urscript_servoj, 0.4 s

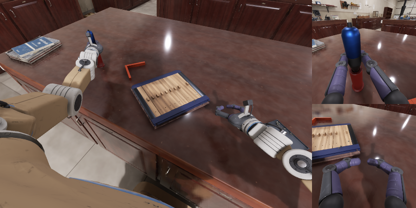R joints 42 23 -58 86 -12 -25 140, 574 -46 66, 72 56 -41, 61 -79 -1, 14, tips 0 -16 130, 0 15 131. L joints 42 30 9 43 7 -9 108, 631 707 153, 79 59 -14, 60 -80 4, 22, tips 0 -5 151, 0 -44 156. Torso joints 439. Base. Head 28 50. Camera 96 38 543, 56 30 -77, 47 -88 0
servoj([0.7308, 0.4050, -1.0128, 1.4926, -0.2040, -0.4330, 2.4362]) # right
rq_move(226) # right
set_thumb([0.000, -0.016, 0.130]) # right
set_index([0.000, 0.015, 0.131]) # right
servoj([0.7315, 0.5212, 0.1579, 0.7538, 0.1273, -0.1611, 1.8932]) # left
rq_move(210) # left
set_thumb([0.000, -0.005, 0.151]) # left
set_index([0.000, -0.044, 0.156]) # left
set_torso([0.439])
set_base([0.000, 0.000, 0.0000])
set_head([0.4878, 0.8738])

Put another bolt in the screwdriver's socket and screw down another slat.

rq_move(227) # right
servoj([0.7361, 0.5161, 0.1561, 0.7269, 0.1316, -0.1364, 1.8900]) # left
rq_move(240) # left
set_thumb([0.007, -0.059, 0.103]) # left
set_index([-0.006, 0.027, 0.138]) # left
set_base([0.000, 0.000, 0.0001])
